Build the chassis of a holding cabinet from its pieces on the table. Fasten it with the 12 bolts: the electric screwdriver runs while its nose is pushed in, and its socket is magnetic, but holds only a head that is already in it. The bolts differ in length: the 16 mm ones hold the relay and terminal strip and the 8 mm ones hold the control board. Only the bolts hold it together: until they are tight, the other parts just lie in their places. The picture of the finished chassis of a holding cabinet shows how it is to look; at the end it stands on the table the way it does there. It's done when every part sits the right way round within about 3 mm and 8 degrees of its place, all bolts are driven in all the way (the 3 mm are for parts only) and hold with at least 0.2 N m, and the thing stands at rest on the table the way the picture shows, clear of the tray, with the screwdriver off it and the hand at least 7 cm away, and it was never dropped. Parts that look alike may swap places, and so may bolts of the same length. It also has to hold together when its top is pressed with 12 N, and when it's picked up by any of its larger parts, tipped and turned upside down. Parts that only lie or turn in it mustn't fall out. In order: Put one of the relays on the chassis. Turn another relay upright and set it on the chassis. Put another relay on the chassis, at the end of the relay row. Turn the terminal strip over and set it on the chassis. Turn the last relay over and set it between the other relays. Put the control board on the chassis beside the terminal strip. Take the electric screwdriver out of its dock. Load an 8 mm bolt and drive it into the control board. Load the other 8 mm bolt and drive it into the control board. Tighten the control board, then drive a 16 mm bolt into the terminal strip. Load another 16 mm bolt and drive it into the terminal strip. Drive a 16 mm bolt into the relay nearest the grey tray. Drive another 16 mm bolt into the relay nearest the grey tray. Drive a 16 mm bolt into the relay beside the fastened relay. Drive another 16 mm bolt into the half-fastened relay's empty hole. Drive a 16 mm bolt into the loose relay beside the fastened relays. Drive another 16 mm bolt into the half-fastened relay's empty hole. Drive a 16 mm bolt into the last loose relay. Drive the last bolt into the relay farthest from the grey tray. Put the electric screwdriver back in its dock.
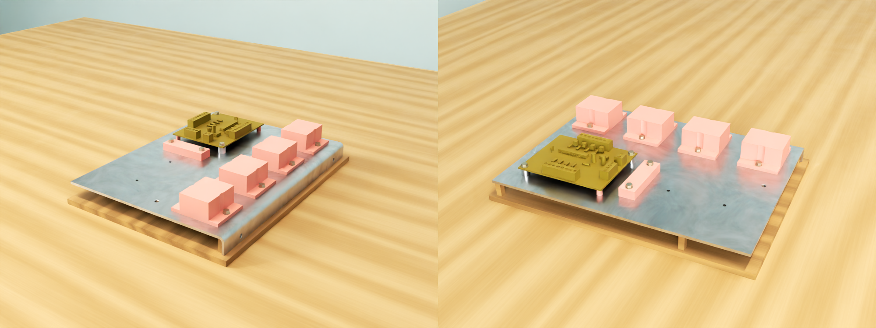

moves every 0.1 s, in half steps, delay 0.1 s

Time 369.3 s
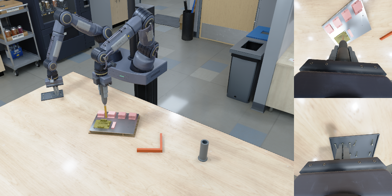C533 R341749651501600501405501468002e368622678 L438695563498600498568500427031e494605611

L514496509
L505496505500502500500
hold
L500498502500500500500
hold
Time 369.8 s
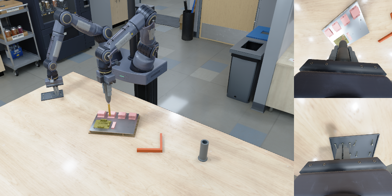C533 R341749651501600501405501468002e368622678 L442695565498600499568500426031e497603613

hold
L501496502
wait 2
L502498500
L502504499
L502512499
L502520500
L502526500
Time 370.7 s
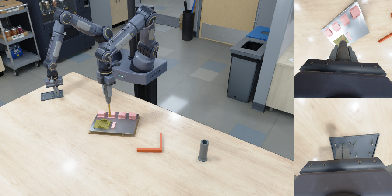C533 R341749651501600501405501468002e368622678 L442697564498600499568500426031e497604612

L502526500
L501522502
L500514502
L501508502
L501508502
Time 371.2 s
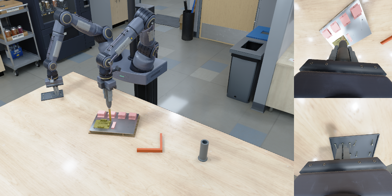C533 R341749651501600501405501468002e368622678 L442704564498600499568501426031e495606610

L501510502
hold
L502506500
hold
L501506502
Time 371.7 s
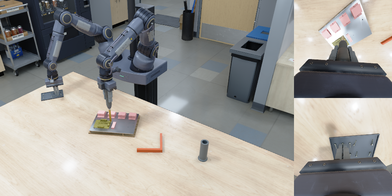C533 R341749651501600501405501468002e368622678 L442705564498600498568500427031e495606609

L501506502
L501508502
hold
hold
hold
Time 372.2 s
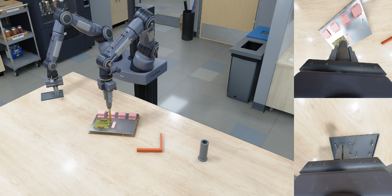C533 R341749651501600501405501468002e368622678 L442705564498600498568500427031e494607609

hold
hold
hold
hold
L501504502500498500500
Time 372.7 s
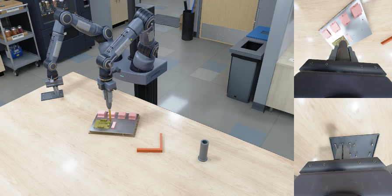C533 R341749651501600501405501468002e368622678 L442705564498600498568500427031e494607609

L501502502500496500500
L501498502500494500500
L504496501500494500500
L504496501500494500500
L501496502
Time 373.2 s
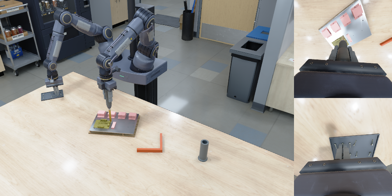C533 R341749651501600501405501468002e368622678 L442704564498600499571501430031e494606609

L501492502500500500500
L501488502
L501488502
hold
hold
